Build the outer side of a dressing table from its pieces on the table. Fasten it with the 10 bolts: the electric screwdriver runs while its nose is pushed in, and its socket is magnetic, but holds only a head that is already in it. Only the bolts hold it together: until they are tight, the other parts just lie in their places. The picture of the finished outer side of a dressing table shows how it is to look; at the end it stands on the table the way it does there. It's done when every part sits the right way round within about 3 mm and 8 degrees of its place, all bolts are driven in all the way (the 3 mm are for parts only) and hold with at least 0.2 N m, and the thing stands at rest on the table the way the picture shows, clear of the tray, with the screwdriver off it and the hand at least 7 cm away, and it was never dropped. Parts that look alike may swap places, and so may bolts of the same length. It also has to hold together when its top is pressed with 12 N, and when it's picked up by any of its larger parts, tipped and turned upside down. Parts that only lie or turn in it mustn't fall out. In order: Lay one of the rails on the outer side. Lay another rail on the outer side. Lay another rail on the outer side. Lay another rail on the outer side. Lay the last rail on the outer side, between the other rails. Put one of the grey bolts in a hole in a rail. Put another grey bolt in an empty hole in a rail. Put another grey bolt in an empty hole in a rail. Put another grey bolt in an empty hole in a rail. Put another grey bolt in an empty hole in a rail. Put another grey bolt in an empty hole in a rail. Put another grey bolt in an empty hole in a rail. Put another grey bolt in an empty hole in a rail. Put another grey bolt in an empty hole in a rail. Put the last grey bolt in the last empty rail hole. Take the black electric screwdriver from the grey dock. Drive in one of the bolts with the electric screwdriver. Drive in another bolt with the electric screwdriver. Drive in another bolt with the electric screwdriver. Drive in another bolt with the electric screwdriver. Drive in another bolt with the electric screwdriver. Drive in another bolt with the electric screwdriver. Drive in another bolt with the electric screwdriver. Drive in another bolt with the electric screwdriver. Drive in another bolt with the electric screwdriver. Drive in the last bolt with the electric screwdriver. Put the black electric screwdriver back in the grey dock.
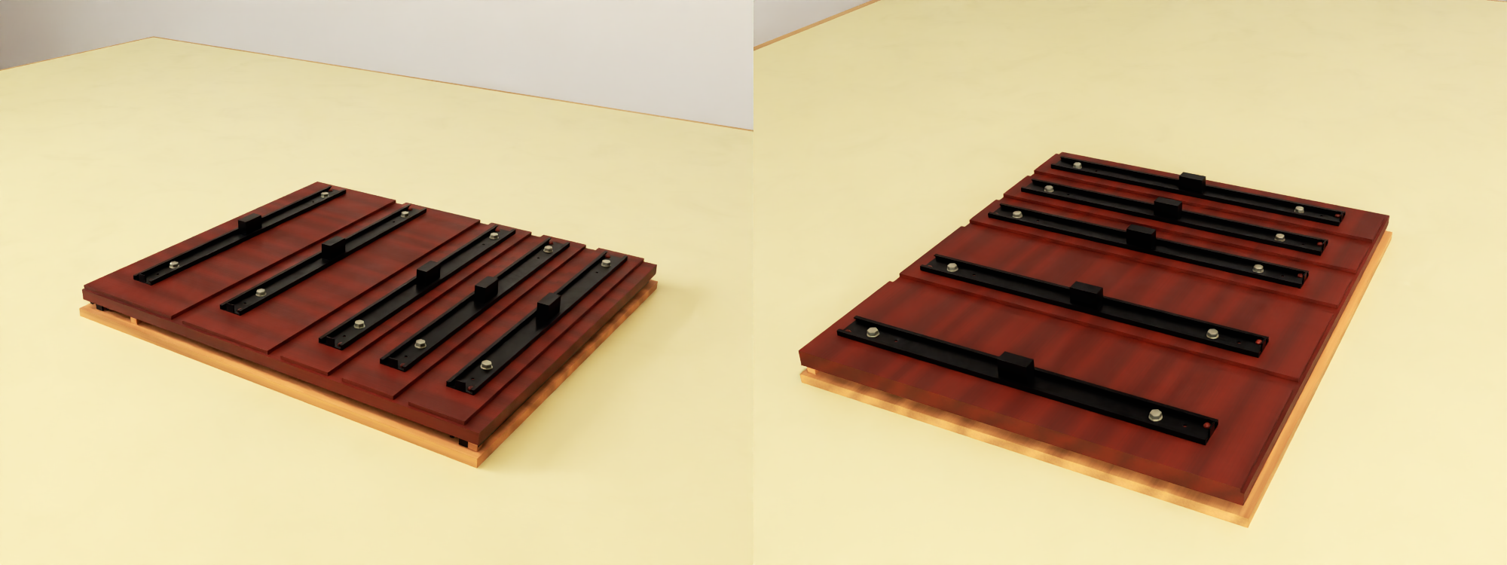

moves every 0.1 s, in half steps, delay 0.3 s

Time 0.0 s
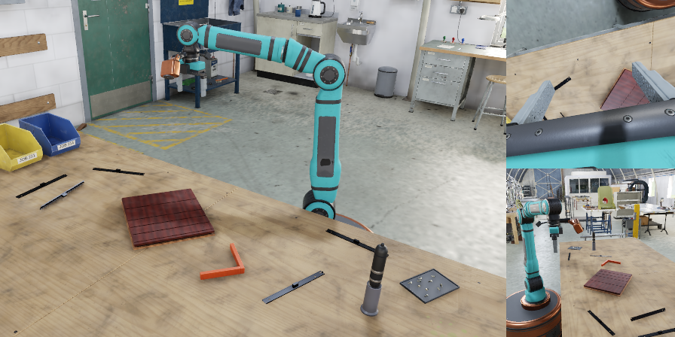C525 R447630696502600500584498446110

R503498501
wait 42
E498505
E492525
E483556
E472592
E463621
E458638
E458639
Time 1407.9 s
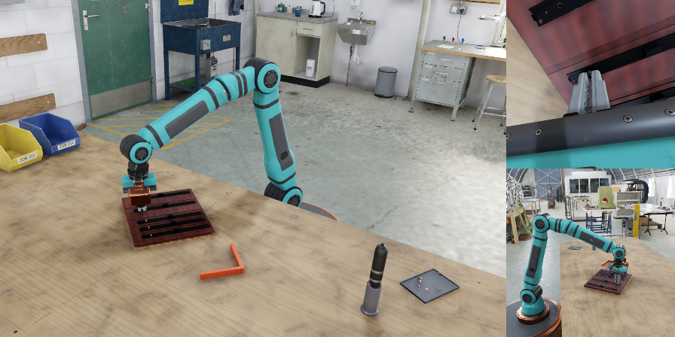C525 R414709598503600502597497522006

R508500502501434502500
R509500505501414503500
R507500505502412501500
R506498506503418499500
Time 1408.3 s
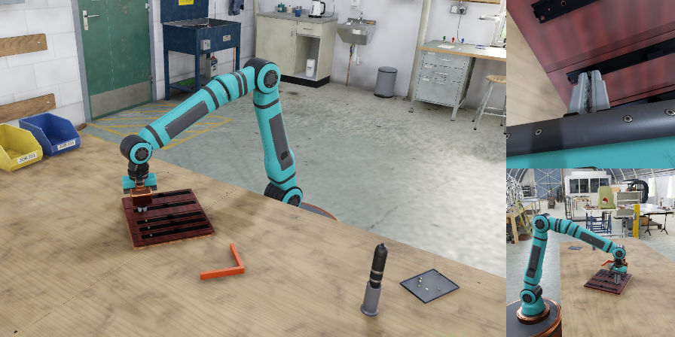C525 R414709598502600502595497531006

R503498505503426500500
R503498506501430499500
R502500506500430500500
R501500506501430502500
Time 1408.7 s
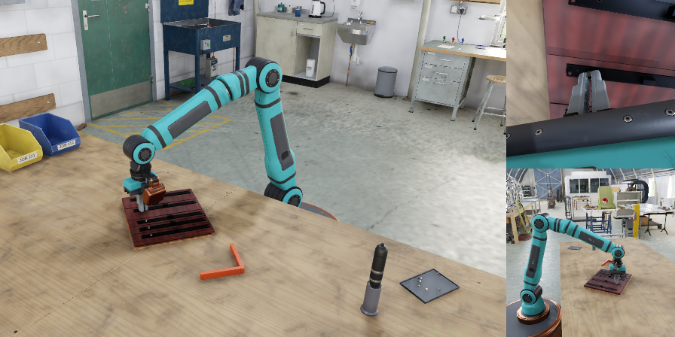C525 R415709598500600503570498572006

R503500505501430502500
R501500504503426501500
R501500504502414501500
R501500504502408502500
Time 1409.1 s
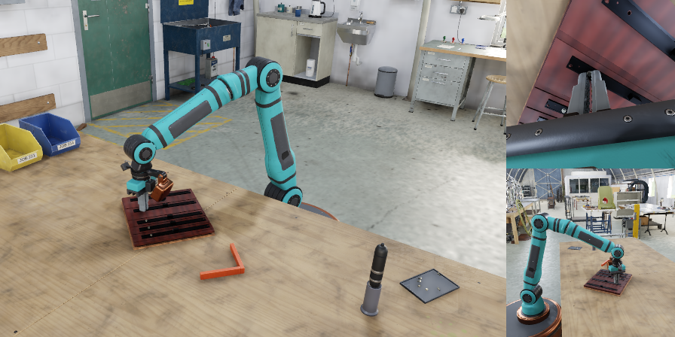C525 R415709599500600503535498594006

R502500504502418502500
R501500504502444502500
R503500503501482502500
R504502501500520500500
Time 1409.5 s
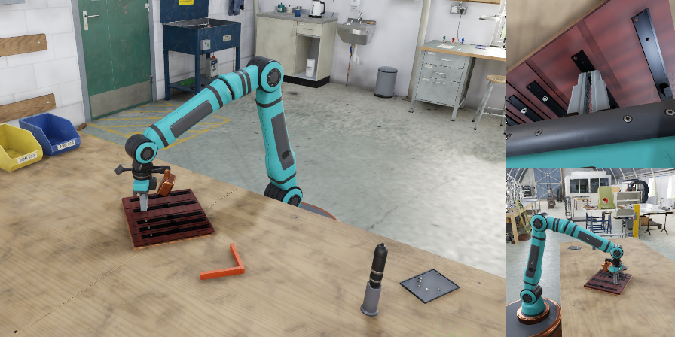C525 R415709600498600503488497599006

R504502500498556499500
R503502497499582497500
R503502497499602498500
R502504496498614498500
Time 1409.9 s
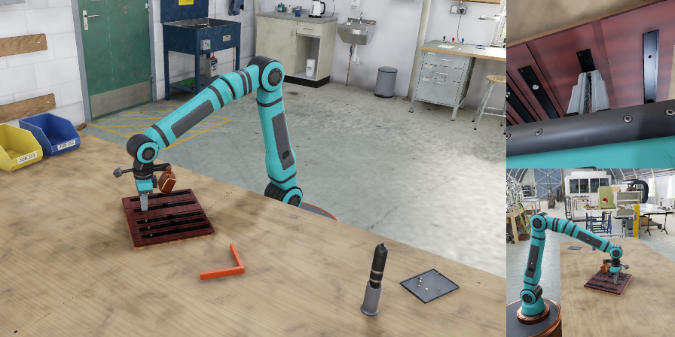C525 R415709600497600502469497595006

R502502496498620498500
R501502496498622498500
R498502496497624497500
R498502497498624497500
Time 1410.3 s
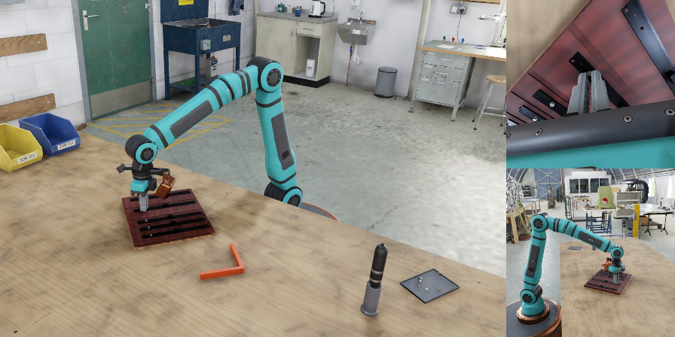C525 R415709599498600504521497598006

R497502497497624497500
R497504498498624499500
R496502500498624499500
R496502501498624499500
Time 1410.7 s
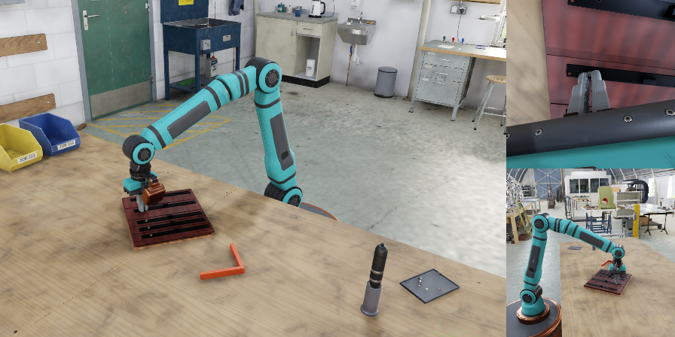C525 R415709598501600503574497567006

R496504502498622498500
R496504502500622500500
R495502503500622500500
R495502504500624500500
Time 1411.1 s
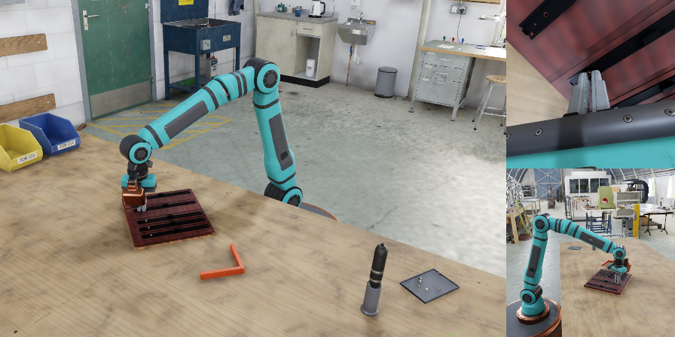C525 R413709598503600501600497492006

R497502507497624500500
R499502507497624500500
R500502507497624501500
R501500507498624499500
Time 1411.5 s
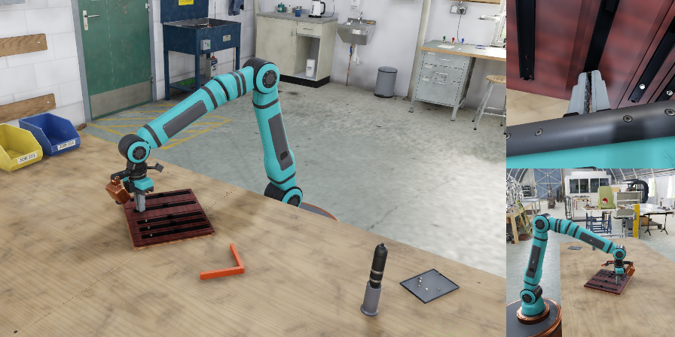C525 R412709598503600500570497429006

R502500509499624498500
R504500508500622498500
R505500507500622498500
R507500508499622498500
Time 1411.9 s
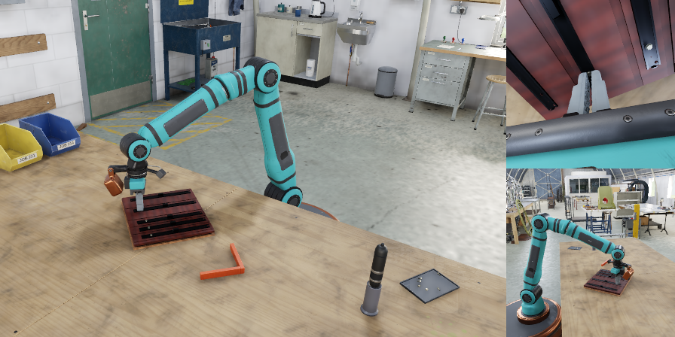C525 R412709599501600497506497400006

R508500507499624498500
R509502506499624498500
R509502502499624499500
R509502501498624499500
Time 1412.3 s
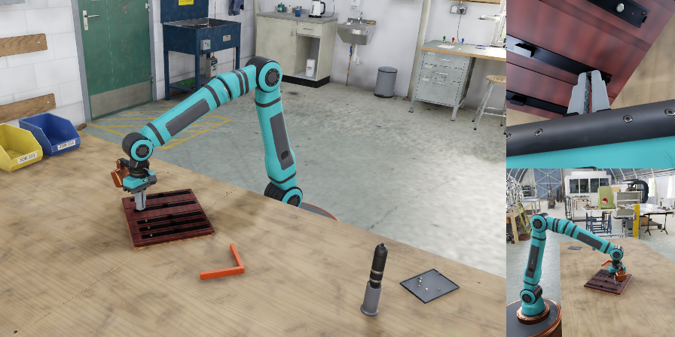C525 R412709600500600497447497415006

R509502499499624497500
R508502500498620498500
R508502498498612498500
R508502497498600498500
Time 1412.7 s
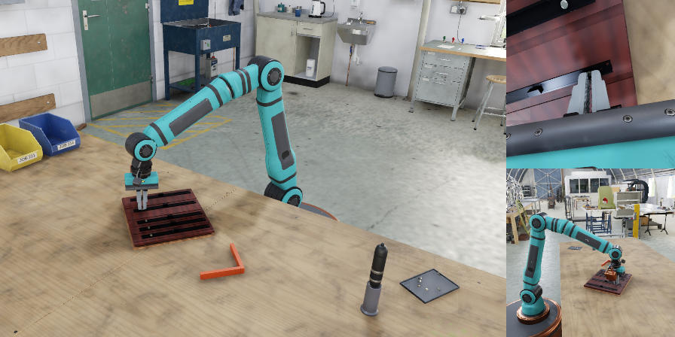C525 R413709601497600498402496481006

R506502498497578499500
R504502498499556498500
R503502501499532498500
R503502500
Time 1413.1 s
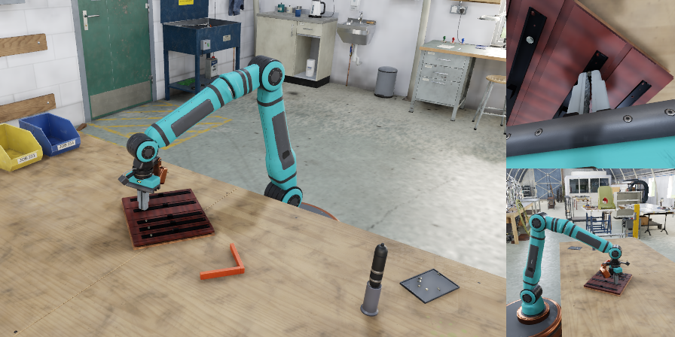C525 R414709601496600500408496539006

hold
hold
hold
hold
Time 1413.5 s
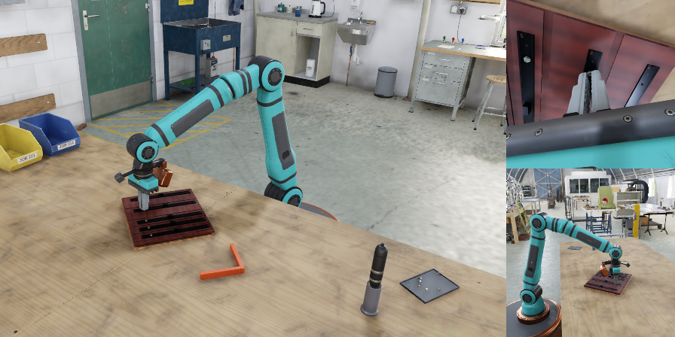C525 R415709601497600501425497566006

hold
hold
hold
hold
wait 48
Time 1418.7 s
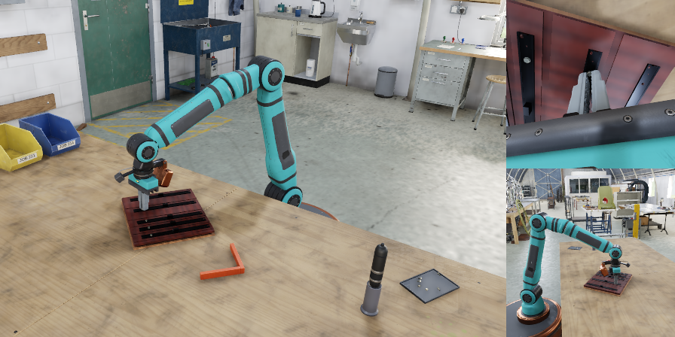C525 R415709601497600501425497566006

hold
hold
R501500502
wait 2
R501498502500500500509
hold
R501498502500500500514
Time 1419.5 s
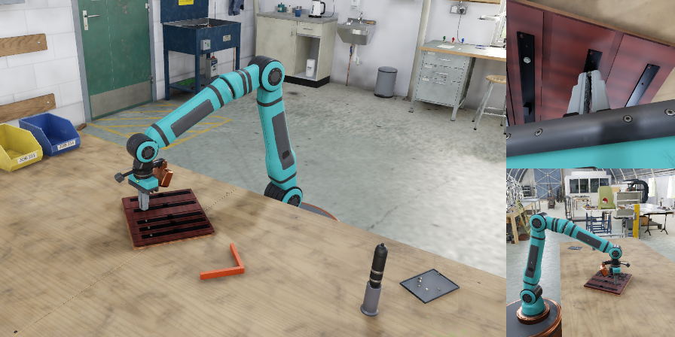C525 R415709601497600501425497566006

R503498500501500502503
R503498500501500502497
R503498500501500502497
hold
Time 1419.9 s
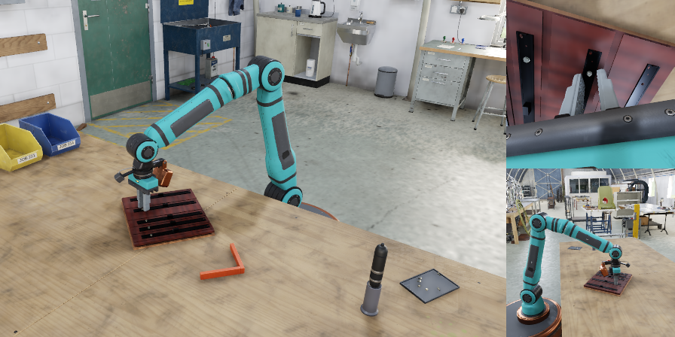C525 R415709601497600501425497566020

R503498500500500500505
hold
hold
hold
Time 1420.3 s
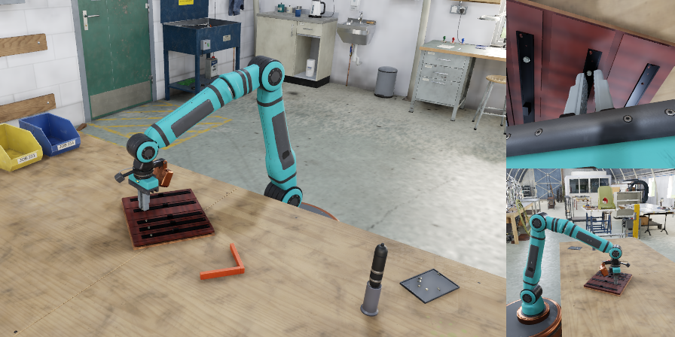C525 R415709601497600501425497566012

hold
hold
hold
hold
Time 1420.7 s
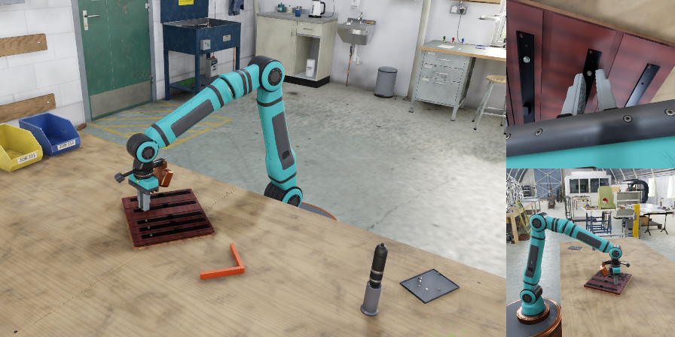C525 R415709601497600501425497566016

hold
hold
hold
hold
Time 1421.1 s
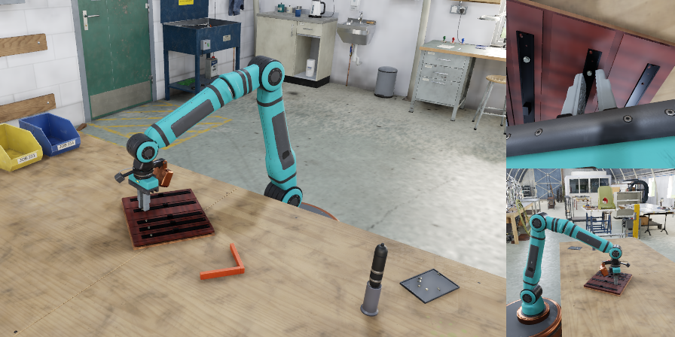C525 R415709601497600501425497566016

hold
hold
hold
hold
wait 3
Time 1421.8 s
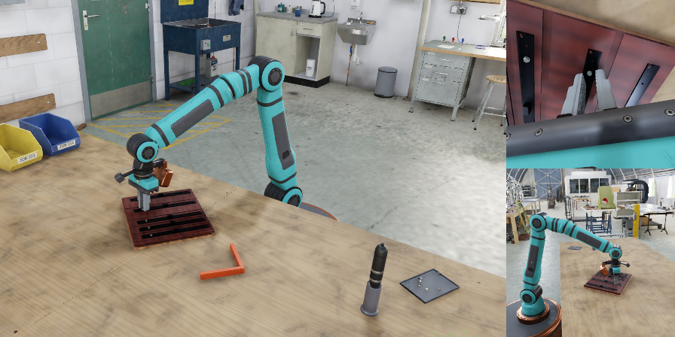C525 R415709601497600501425497566016

hold
hold
hold
hold
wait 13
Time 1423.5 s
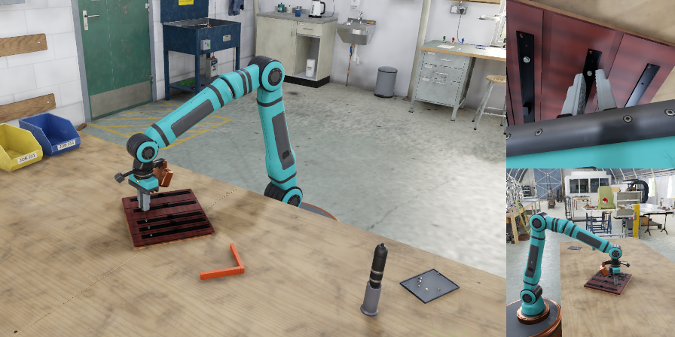C525 R415709601497600501425497566016

hold
hold
hold
hold
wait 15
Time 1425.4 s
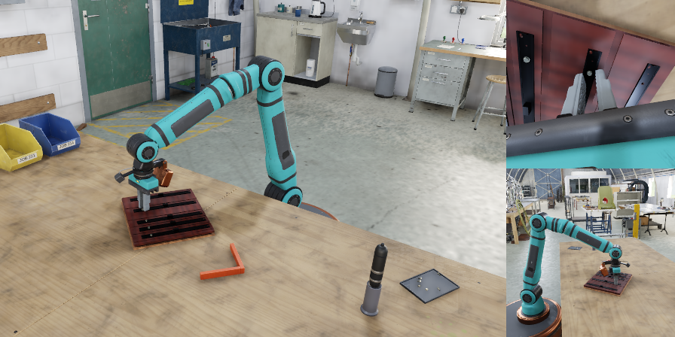C525 R415709601497600501425497566016

hold
hold
hold
hold
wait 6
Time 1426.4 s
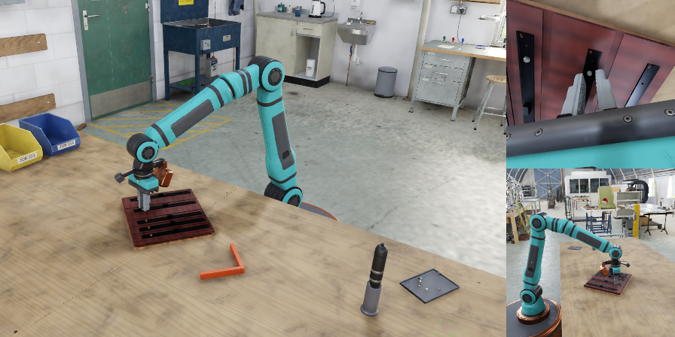C525 R415709601497600501425497566016

hold
hold
hold
hold
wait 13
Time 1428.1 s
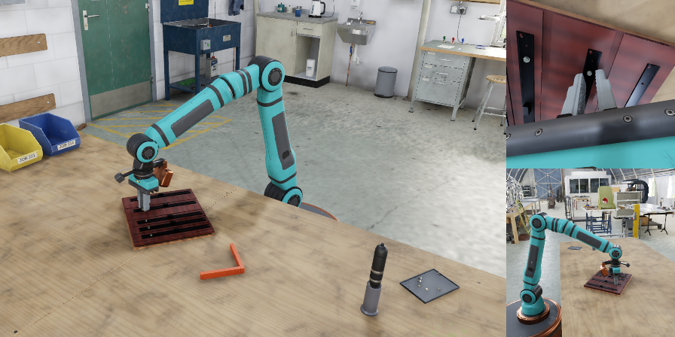C525 R415709601497600501425497566016

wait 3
R503496500
R504480499
R510460496500496500500
R538452488502482499500
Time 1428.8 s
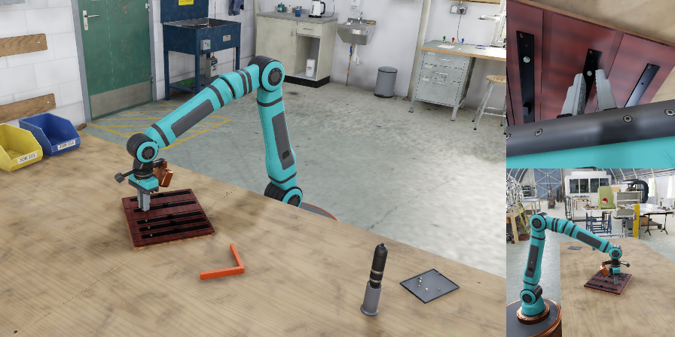C525 R415709601497600501425497566016

R571458475505464496500
R599476465506450495500
R610490461506444495500
R612496464507444496500
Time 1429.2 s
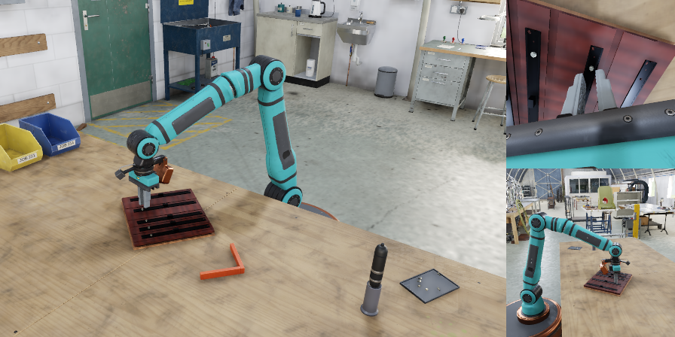C525 R416704600497600501423497564016

R613496466507442496500
R611494466509442496500
R610494464510442497500
R611496462510444498500
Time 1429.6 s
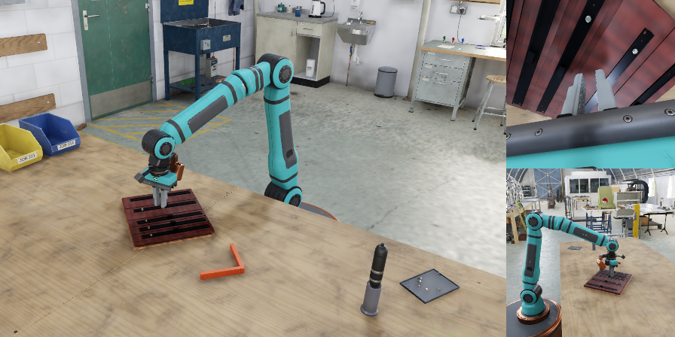C525 R433702594499600504407497537016

R610498460510444499500
R610498460508444500500
R610498463508442500500
R609500467508442501500
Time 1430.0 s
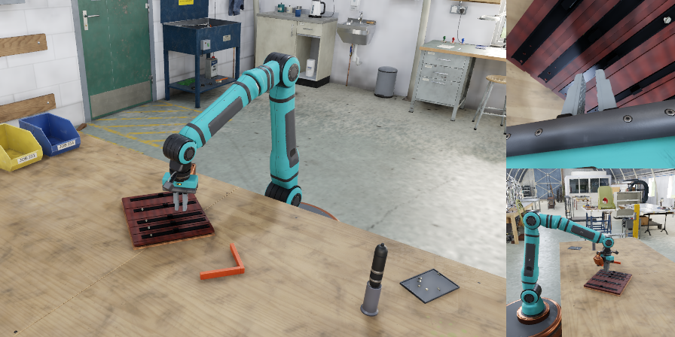C525 R452701588498600509400498504016

R609500470509442504500
R608500469509444505500
R605498465509444506500
R603496461507444504500
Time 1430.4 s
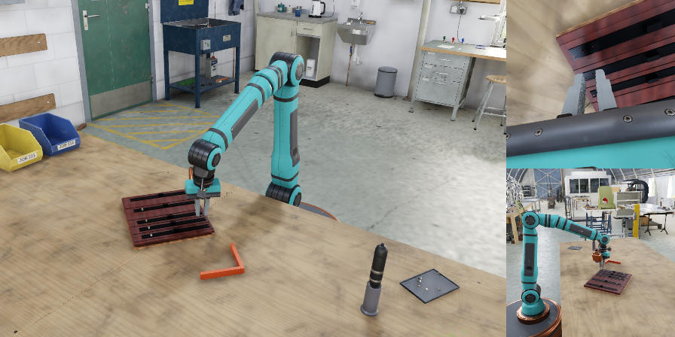C525 R470701581494599513404498471016

R603496458507444504500
R607496457506444505500
R611496459506442508500
R610498458505442509500
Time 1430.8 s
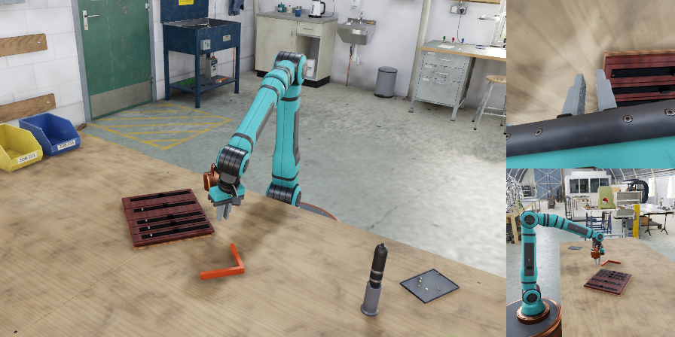C525 R488701576486598515420498441016

R607498457503442507500
R605498456503444508500
R608498456502444508500
R610496457502444510500
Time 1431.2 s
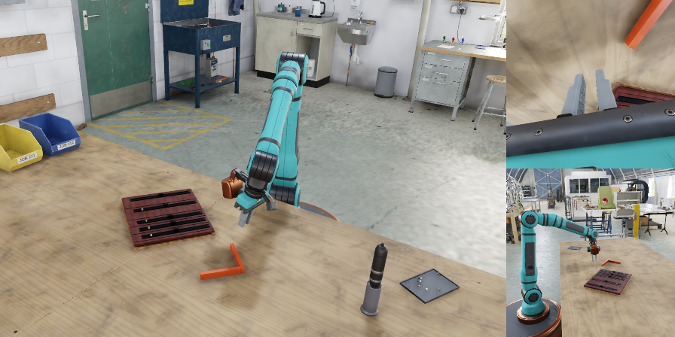C525 R506701568477596513444498417016

R610496457501444510500
R608496455501444510500
R608496455500444510500
R608498454499442510500
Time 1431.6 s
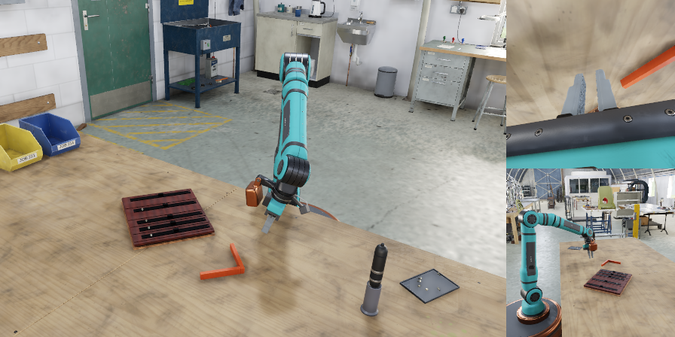C525 R521701561469595507471498404016

R608500455498442510500
R606500454495442510500
R603500455494444509500
R607498455494444509500
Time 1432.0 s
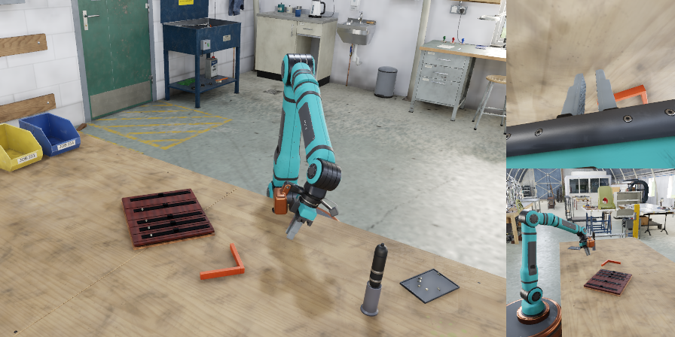C525 R542701552462592496508499400016

R611496454495444509500
R614496456494442508500
R614498458493442508500
R614498456491442506500
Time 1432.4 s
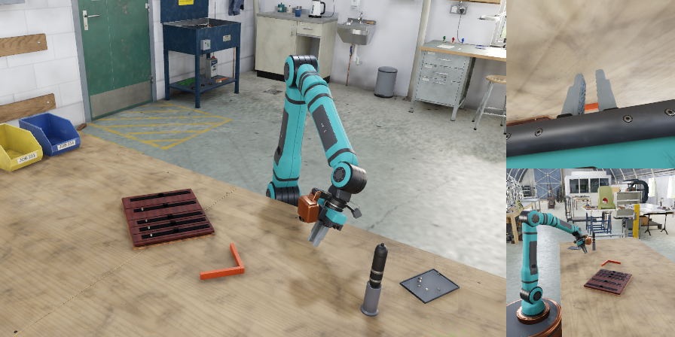C525 R560701544460590481541499409016

R614498453491444505500
R613494450489444506500
R612492451488444505500
R614494452488442504500
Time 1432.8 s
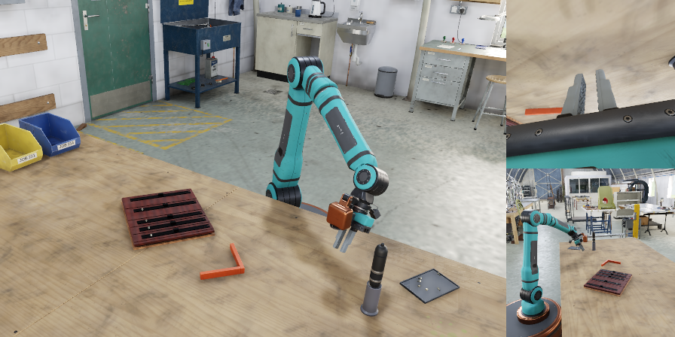C525 R579701537464587466569499427016

R615498453489442505500
R614498454488442504500
R614496457488442503500
R616494457487442500500
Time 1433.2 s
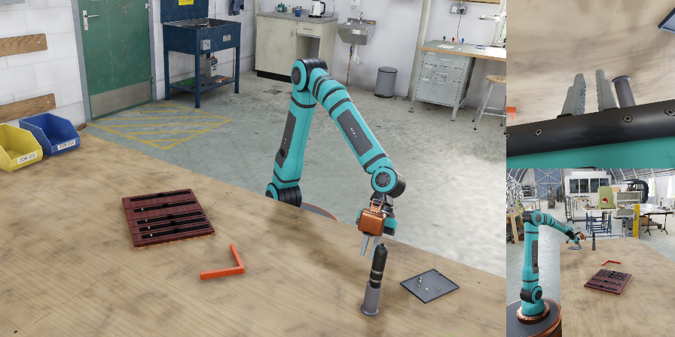C525 R596701529473584453587499450016

R621494456487442499500
R621496455488442498500
R620500456488444499500
R611506462488448498500
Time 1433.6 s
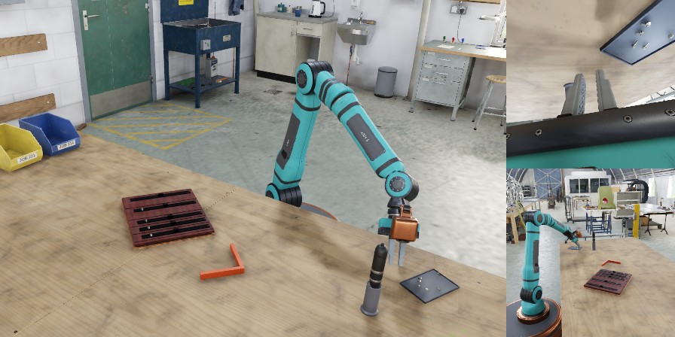C525 R618701520492580441599500486016

R599514465488452497500
R568524477491466496500
R535532487495480496500
R509528497
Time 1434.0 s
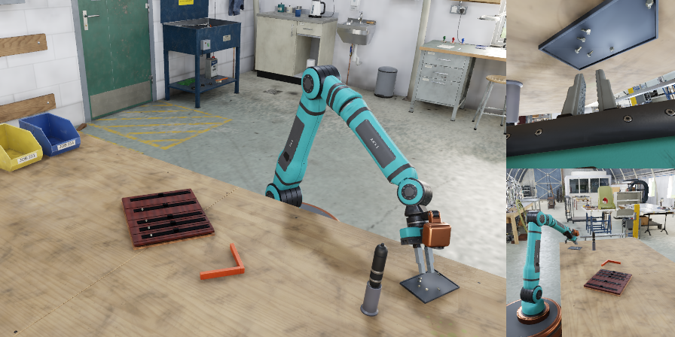C525 R639702513512577437598500519016

R499522502
R499512504
R499506504
hold
